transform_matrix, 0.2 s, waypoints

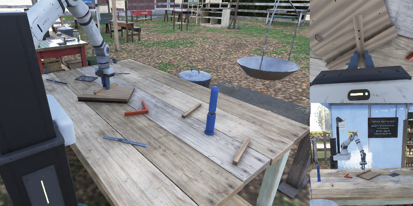R 409 -476 93, -2 0 -100, -93 -36 2, 18. Base. Camera -754 9 578, 73 -53 -44, -59 -81 0
matrix: 0.357 -0.934 -0.020 0.409 -0.934 -0.357 0.003 -0.476 -0.010 0.018 -1.000 0.093; gripper: 0.018
base: 0.000 0.000 0.000

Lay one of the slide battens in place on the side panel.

matrix: 0.498 -0.867 -0.012 0.458 -0.867 -0.498 0.005 -0.482 -0.010 0.008 -1.000 0.086; gripper: 0.000
